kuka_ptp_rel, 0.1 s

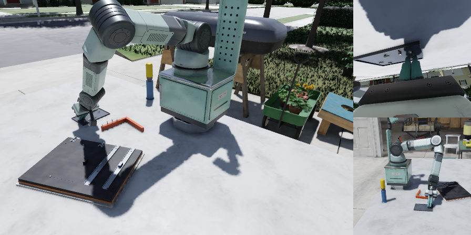R joints 1 75 -37 111 57 -11 29, 325 -402 24, -9 -70 -71, 99 -12 -1, 6. Camera 778 489 527, -70 -53 -48, -61 79 3

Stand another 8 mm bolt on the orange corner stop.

PTP_REL {A1 0.46, A2 -2.20, A3 0.03, A4 1.39, A5 -1.20, A6 0.21, A7 -0.46}
GRIP(3.6)
